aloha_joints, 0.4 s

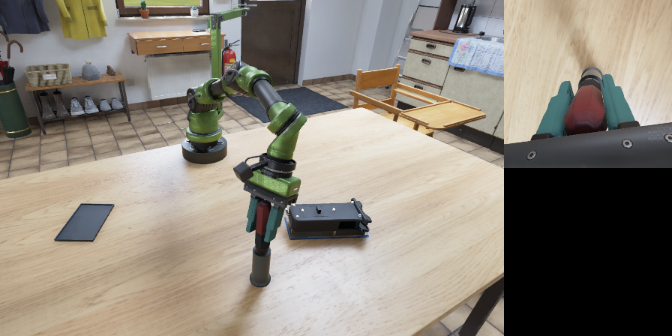R joints 39 59 -33 40 -12 90 -154, 350 -512 150, -10 -28 -95, -94 35 0, 34. Camera 453 -982 584, -22 83 -52, 96 28 3
[0.685, 1.034, -0.583, 0.696, -0.208, 1.563, -2.686, 0.36]

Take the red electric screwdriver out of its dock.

[0.703, 1.012, -0.587, 0.624, -0.247, 1.667, -2.733, 0.00]
